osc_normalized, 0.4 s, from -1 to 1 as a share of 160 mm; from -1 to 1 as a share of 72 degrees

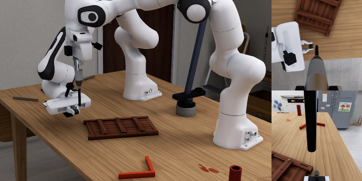R 578 -65 105, -2 98 -20, 100 2 1, 2. L 572 -36 323, -2 0 -100, 7 100 0, 32. Camera 1359 1529 774, -54 -78 -31, -83 56 2

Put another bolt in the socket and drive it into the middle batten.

[0.019, 0.056, 0.011, 0.020, 0.006, -0.010, 1.00, 0.038, -0.036, 0.004, 0.001, -0.003, 0.042, 0.99]
